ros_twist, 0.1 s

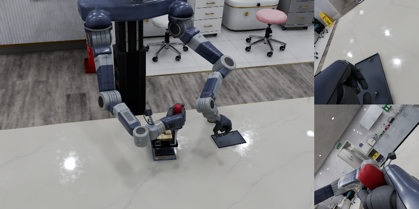R 468 40 248, -78 63 7, 63 77 9, 0, tips 35 63 103, 20 35 71, 5 36 68, -10 32 63, -22 31 60. L 504 257 43, 3 -1 -100, 14 -99 2, 0, tips 17 -36 106, 18 -58 108, 7 -43 74, -10 -40 66, -21 -39 60. Base. Camera 1620 -558 1149, -76 32 -57, 38 93 2

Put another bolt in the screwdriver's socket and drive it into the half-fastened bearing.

right_twist: {linear: {x: 0.000, y: 0.000, z: 0.000}, angular: {x: 0.00, y: 0.00, z: 0.00}}
right_gripper: {position: 0.000}
right_thumb: {thumb_x: 0.000, thumb_y: 0.000, thumb_z: 0.000}
right_index: {index_x: 0.000, index_y: 0.000, index_z: 0.000}
right_middle: {middle_x: 0.000, middle_y: 0.000, middle_z: 0.000}
right_ring: {ring_x: 0.000, ring_y: 0.000, ring_z: 0.000}
right_little: {little_x: 0.000, little_y: 0.000, little_z: 0.000}
left_twist: {linear: {x: -0.017, y: 0.006, z: -0.045}, angular: {x: 0.02, y: 0.07, z: 0.23}}
left_gripper: {position: 0.001}
left_thumb: {thumb_x: 0.000, thumb_y: 0.000, thumb_z: 0.000}
left_index: {index_x: 0.000, index_y: 0.000, index_z: 0.000}
left_middle: {middle_x: 0.000, middle_y: 0.000, middle_z: 0.000}
left_ring: {ring_x: 0.000, ring_y: 0.000, ring_z: 0.000}
left_little: {little_x: 0.000, little_y: 0.000, little_z: 0.000}
cmd_vel: {linear: {x: 0.000, y: 0.000}, angular: {z: 0.00}}
